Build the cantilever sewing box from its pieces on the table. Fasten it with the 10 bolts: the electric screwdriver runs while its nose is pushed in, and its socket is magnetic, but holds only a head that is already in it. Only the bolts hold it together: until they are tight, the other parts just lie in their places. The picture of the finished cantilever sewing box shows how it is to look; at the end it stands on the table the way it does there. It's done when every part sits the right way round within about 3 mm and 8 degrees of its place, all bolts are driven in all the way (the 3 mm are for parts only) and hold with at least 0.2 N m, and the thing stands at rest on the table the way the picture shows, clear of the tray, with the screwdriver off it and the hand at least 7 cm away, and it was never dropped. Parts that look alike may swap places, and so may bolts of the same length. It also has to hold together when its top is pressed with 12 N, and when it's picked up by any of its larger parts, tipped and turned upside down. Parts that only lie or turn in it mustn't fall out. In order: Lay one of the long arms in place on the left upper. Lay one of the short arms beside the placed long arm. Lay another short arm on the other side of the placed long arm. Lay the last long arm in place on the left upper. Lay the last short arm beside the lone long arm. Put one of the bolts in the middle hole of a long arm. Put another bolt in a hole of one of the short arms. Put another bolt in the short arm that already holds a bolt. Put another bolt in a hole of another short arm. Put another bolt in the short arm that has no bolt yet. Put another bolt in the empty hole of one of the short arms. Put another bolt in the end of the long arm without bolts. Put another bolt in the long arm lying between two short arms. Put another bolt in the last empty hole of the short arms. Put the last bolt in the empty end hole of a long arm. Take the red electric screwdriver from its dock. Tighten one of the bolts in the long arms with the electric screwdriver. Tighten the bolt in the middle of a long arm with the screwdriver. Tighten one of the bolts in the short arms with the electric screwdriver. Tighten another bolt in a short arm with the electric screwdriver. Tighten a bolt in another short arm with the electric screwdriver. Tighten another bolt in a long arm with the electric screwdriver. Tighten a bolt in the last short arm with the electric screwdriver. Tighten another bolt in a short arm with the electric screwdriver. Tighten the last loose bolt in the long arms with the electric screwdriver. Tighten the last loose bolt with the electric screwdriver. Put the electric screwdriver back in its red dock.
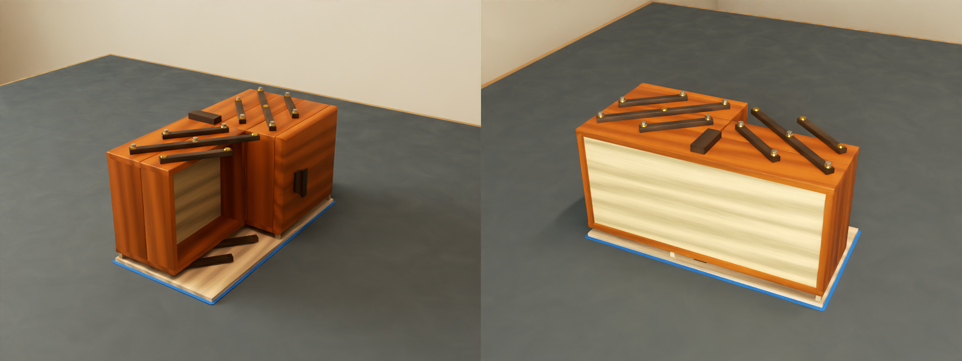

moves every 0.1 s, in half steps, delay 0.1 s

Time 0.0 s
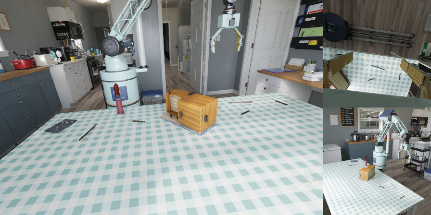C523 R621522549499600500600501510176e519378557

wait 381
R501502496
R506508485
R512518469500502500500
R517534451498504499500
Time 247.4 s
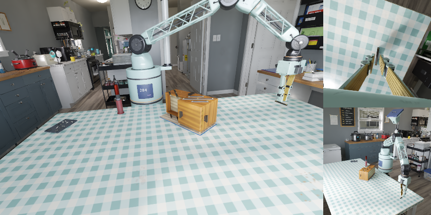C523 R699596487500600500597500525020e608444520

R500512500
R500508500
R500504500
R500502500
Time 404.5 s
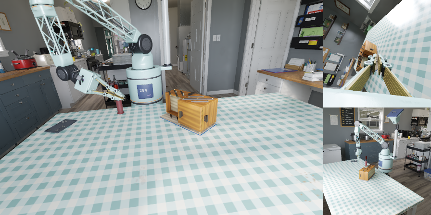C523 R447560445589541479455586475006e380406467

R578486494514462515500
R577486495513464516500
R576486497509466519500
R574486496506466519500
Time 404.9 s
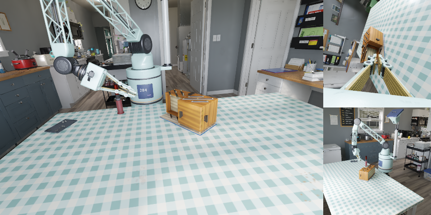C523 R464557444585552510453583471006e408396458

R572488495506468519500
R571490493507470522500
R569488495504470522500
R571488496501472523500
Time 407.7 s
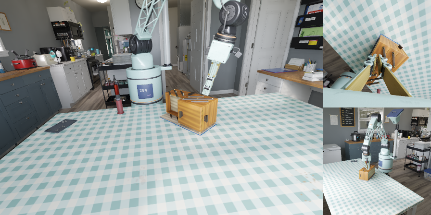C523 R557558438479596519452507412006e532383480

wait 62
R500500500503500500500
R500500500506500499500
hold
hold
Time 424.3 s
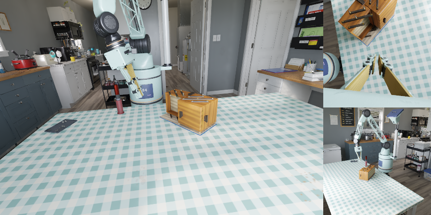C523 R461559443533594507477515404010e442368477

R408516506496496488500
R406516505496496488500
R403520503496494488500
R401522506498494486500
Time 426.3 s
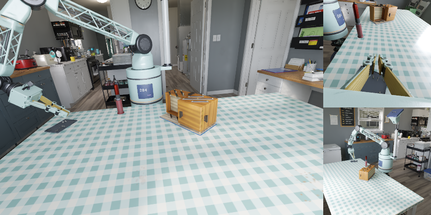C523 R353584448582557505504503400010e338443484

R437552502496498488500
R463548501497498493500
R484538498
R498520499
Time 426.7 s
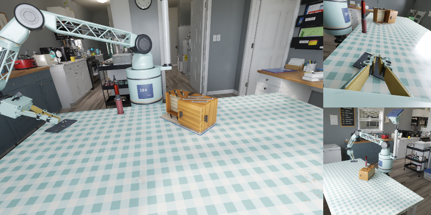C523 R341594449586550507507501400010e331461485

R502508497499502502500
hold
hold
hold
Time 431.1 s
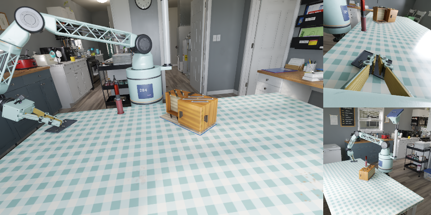C523 R344597449586550506506500400010e331461484

R512506501
R512506501
R507504500
R503502500
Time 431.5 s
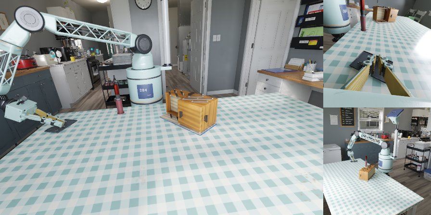C523 R346598449586550506506500400010e332460483

R502504501
R500508500
R500506500
hold
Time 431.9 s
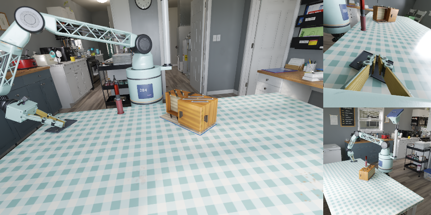C523 R346598449586550506506500400010e332461483

R500504500500500500495
R500504500500500500495
R500504500499500502495
hold
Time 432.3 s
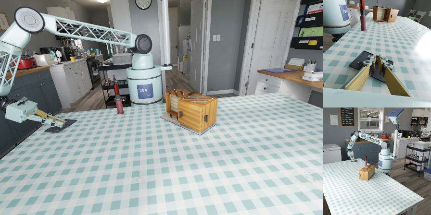C523 R346598449586550506506500400010e331461483

hold
hold
hold
hold
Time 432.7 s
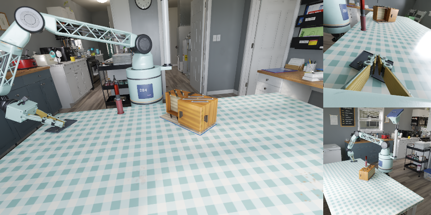C523 R346599449586550505506500400006e331461484

hold
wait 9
R500504500502500501500
hold
hold
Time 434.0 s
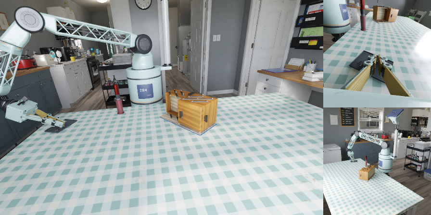C523 R346599449586550506506500400006e332461483

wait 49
R500500500
R500494500
R501482498
R503470500500500503500
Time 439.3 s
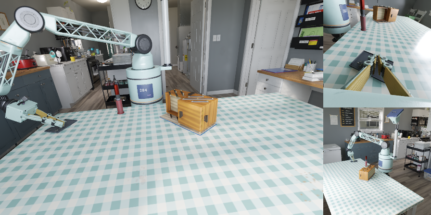C523 R346598449586550506506501400006e332459483

R521458498501502506500
R545450495503502510500
R566448490505502513500
R581452486505504518500
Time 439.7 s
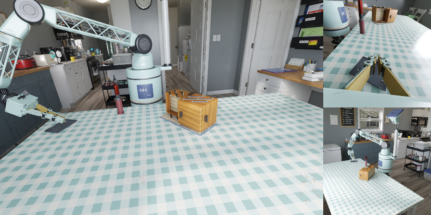C523 R353588448583555505504502400006e339442483

R590458487505504518500
R592462487506504519500
R595468486506504519500
R598468486505504518500
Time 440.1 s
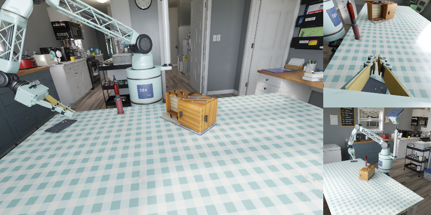C523 R373580445575566504500506400006e356418479

R598470486505504518500
R601470485506504519500
R601470485506506519500
R598472486505506518500
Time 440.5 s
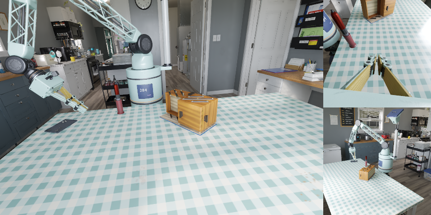C523 R395574442565576504495510401006e377400475

R598474486506504516500
R599474484506504516500
R599476484505506518500
R600474487505506518500
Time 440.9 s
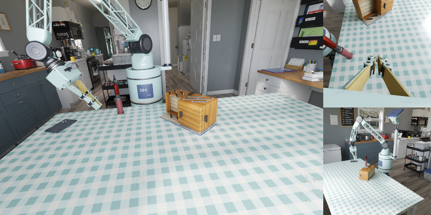C523 R417568439553584505489512401006e400386473

R600476487506504516500
R600478487504504515500
R601478485504506515500
R599478484504506515500
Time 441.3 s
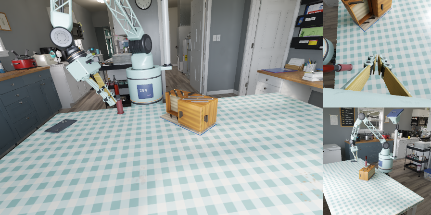C523 R439563436541591506483514402006e425375473

R596480485504506515500
R594480485504506515500
R595482486504504515500
R596482485504504515500
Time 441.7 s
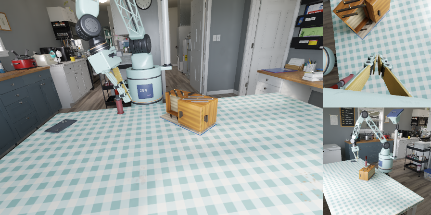C523 R463558433527596508476515404006e448369474

R598484483504506515500
R598484486504506515500
R597486487504504515500
R598486486504506515500
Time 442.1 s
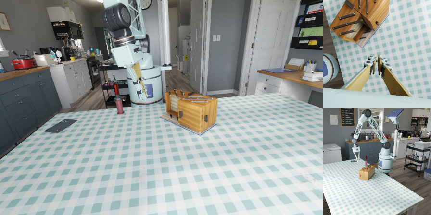C523 R484555430513598511471515406006e469367476

R601486485504506515500
R601488485504506515500
R601490485504506515500
R601490485504506515500
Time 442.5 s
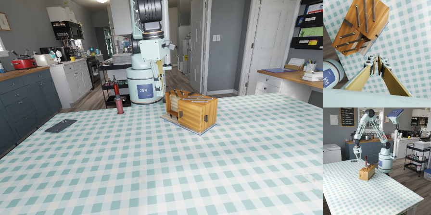C523 R504552427501599514465514407006e489369477

R602490487504506515500
R602492487504506515500
R601496485504506515500
R601498485504506515500
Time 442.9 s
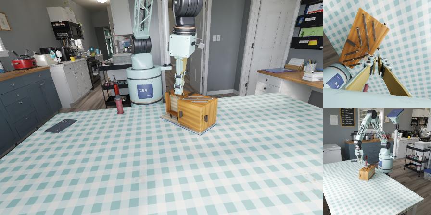C523 R526550425488598518459511410006e508375476

R604502485506506516500
R602506487506504516500
R594514488505504513500
R579524489503504510500
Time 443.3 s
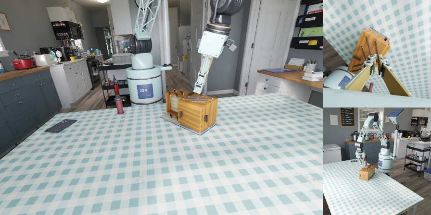C523 R549550422476594522454509412006e527387472

R556530493501504506500
R530534496502502501500
R507530497
R500522497
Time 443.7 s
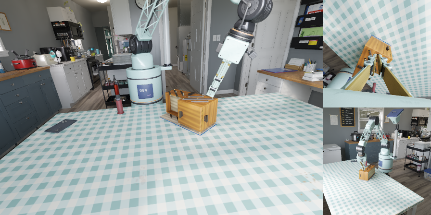C523 R559556420470592524452508413006e536395469

R497512500
hold
hold
hold
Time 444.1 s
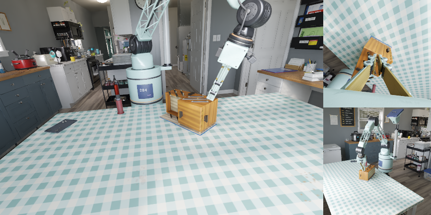C523 R559559420472593525452508413006e535396468

hold
hold
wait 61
R501500498
R500500497500500503500
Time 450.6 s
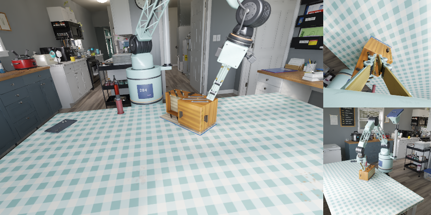C523 R559558420472593524452508413006e535396468

hold
hold
hold
hold
hold
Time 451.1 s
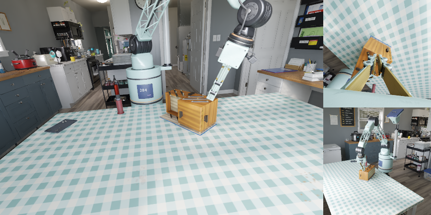C523 R559559420471592525452508413006e536396468

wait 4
R500502500
R500504500502500501500
hold
hold
hold
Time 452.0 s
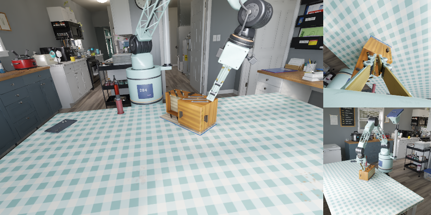C523 R559559420470592525452508413006e536397467

hold
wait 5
R500502500
R500508500
R500512500
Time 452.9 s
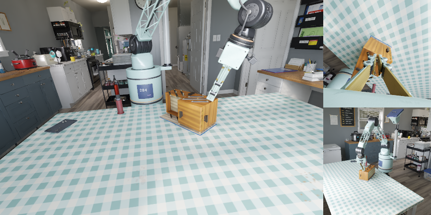C523 R559559420470592525452508413006e536397467

R500510500
hold
hold
hold
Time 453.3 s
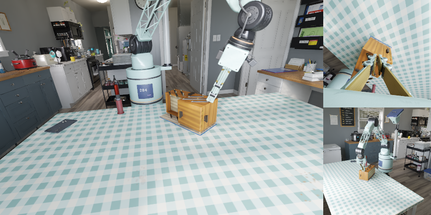C523 R559561420470592525452508413006e536398467

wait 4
R498502499
R498504499
R500506500
hold
R500502500500500500507
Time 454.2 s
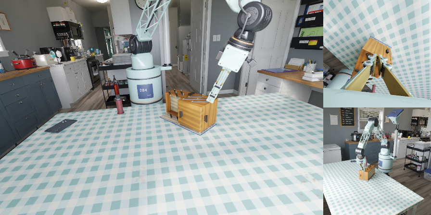C523 R559562420471592525452509413006e537399466

hold
hold
hold
hold
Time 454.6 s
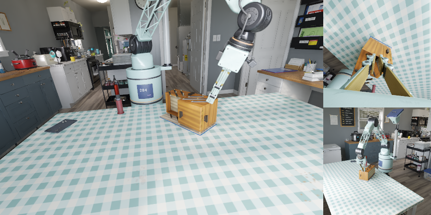C523 R559562420471592525452509413013e537399466

hold
hold
hold
hold
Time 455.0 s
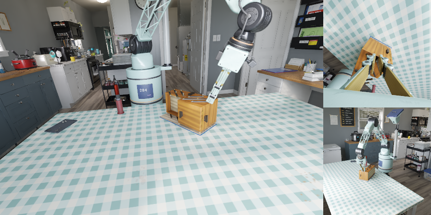C523 R559562420471592525452509413013e537399466

hold
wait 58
R500496500
R500490500
R497480500500498500500
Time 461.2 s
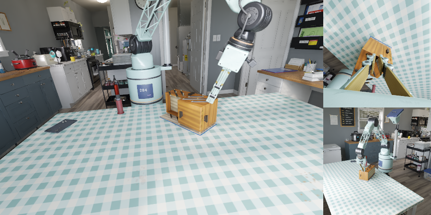C523 R559561420471592525452509413013e536398467

R494472501500496500500
R473468503502488501500
R448468505504478505500
R423476509507466507500
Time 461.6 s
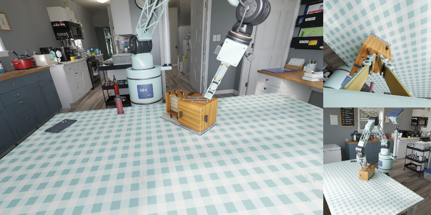C523 R550554421466591523463509407013e533393470

R408484513512458511500
R400492513517454514500
R399500512518452515500
R397504511523452516500
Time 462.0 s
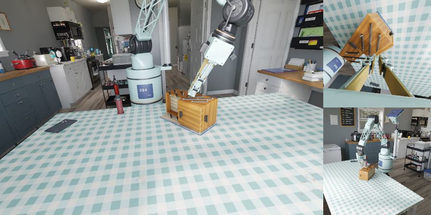C523 R531553423454587520492518402013e528389471

R396504512525454517500
R400508510526454518500
R399508512529454518500
R398510509530456516500
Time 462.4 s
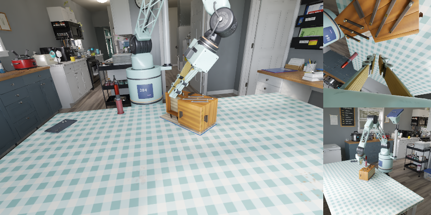C523 R508554426440578518523538410013e525390468

R397514511532458517500
R399514512535458517500
R400516510536458515497
R399514512538460515500
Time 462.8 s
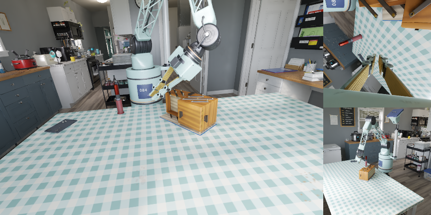C523 R483557428427566516545564438013e522394461

R399516512538462515500
R397518511541462514500
R398516513542464513500
R399520512544466511500
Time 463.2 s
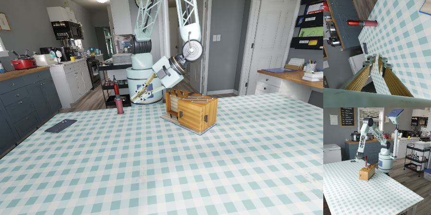C523 R463560430419557514551580470010e516400453

R399520512544466511500
R400520513545468509500
R403520513546470508500
R401522511545472505500
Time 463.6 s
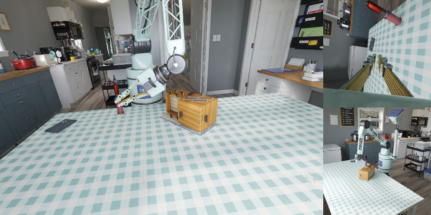C523 R441565433413548513549586511010e507408443

R401522511545472505500
R400522510544474504500
R401524511545474502500
R400524510546476501500
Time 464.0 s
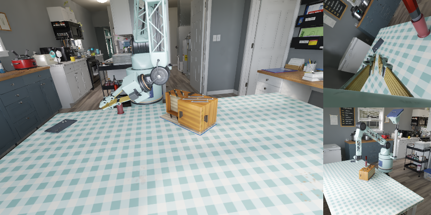C523 R419570435410543512543576549010e493416434

R401524511544478499500
R401526511543478498500
R400526513541478497500
R401528511539478496500
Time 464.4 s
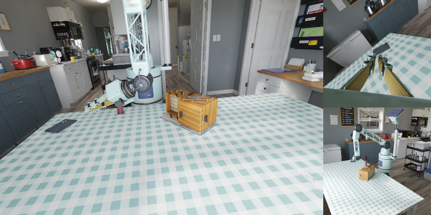C523 R397575438409540512534554577010e474423428

R403528513538478495500
R405530514538480495500
R405534514538480495500
R406540512536480494500
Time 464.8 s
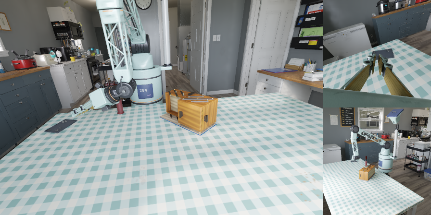C523 R373583441410541512523523595010e452429425

R409544512535480493500
R425550509529482494500
R445552508522486496500
R469544503511490498500
